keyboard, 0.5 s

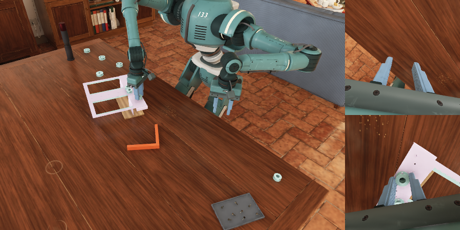R -142 706 998, 0 100 0, -39 0 -92, 27. L 209 630 798, -1 100 0, -97 -1 25, 42. Base. Camera 1554, 1 64 77, 100 -2 0

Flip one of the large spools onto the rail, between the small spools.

R> r3 z15
